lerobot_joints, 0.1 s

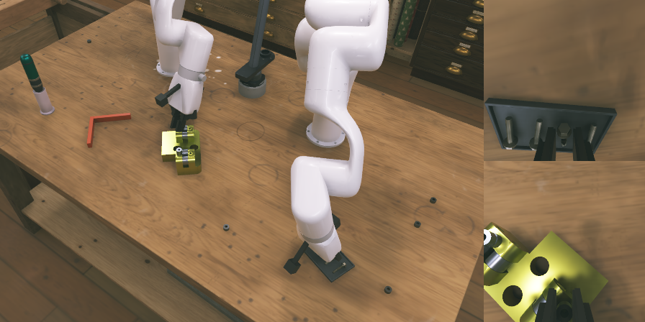R joints -42 -16 94 147 -18 20 77, 366 -25 91, 42 -6 -91, -12 -99 1, 15. L joints -7 28 -15 114 -5 56 -32, 476 532 36, -33 8 -94, -24 -97 0, 17. Camera 1063 694 947, -57 -39 -72, -57 82 1
{"right_j1.pos": -41.6, "right_j2.pos": -15.9, "right_j3.pos": 93.7, "right_j4.pos": 147.2, "right_j5.pos": -17.5, "right_j6.pos": 20.2, "right_j7.pos": 76.8, "right_grip.pos": 17, "left_j1.pos": -7.5, "left_j2.pos": 27.6, "left_j3.pos": -14.8, "left_j4.pos": 113.6, "left_j5.pos": -5.4, "left_j6.pos": 55.9, "left_j7.pos": -31.7, "left_grip.pos": 19}

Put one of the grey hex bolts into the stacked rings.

{"right_j1.pos": -41.6, "right_j2.pos": -15.7, "right_j3.pos": 93.6, "right_j4.pos": 147.2, "right_j5.pos": -17.6, "right_j6.pos": 20.2, "right_j7.pos": 76.8, "right_grip.pos": 9, "left_j1.pos": -7.4, "left_j2.pos": 27.5, "left_j3.pos": -14.8, "left_j4.pos": 113.8, "left_j5.pos": -5.4, "left_j6.pos": 55.9, "left_j7.pos": -31.7, "left_grip.pos": 8}
